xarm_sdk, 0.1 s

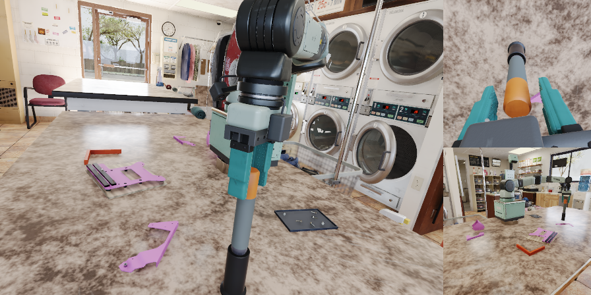R 303 541 215, 0 0 -100, 87 50 0, 54. Camera 500 835 371, -42 -86 -28, -91 41 10
arm.set_servo_cartesian([302.7, 541.0, 214.9, -179.9, -0.1, 119.9])
arm.set_gripper_position(488)

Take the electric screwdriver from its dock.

arm.set_servo_cartesian([302.2, 541.3, 191.3, -180.0, -0.1, 119.8])
